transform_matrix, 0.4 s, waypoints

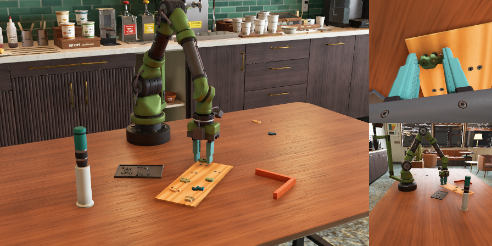R 277 -206 31, 0 0 -100, 99 -14 -1, 34. Camera 664 -1599 605, -29 91 -30, 95 31 0
matrix: 0.138 0.990 -0.005 0.277 0.990 -0.138 0.005 -0.206 0.004 -0.005 -1.000 0.031; gripper: 0.034

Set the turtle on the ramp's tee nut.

matrix: 0.138 0.990 -0.005 0.278 0.990 -0.138 0.005 -0.206 0.004 -0.005 -1.000 0.024; gripper: 0.031
